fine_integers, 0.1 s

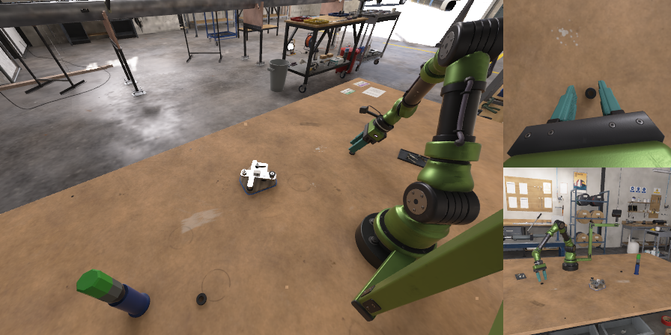R 305 -285 43, 38 19 -90, 45 -89 0, 42. Camera 46 452 550, 57 -42 -70, -59 -80 0
30456,-28546,4290,-28895,-6829,-6442,4206

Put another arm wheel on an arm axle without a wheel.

30456,-28847,4006,-28971,-6711,-6399,4206
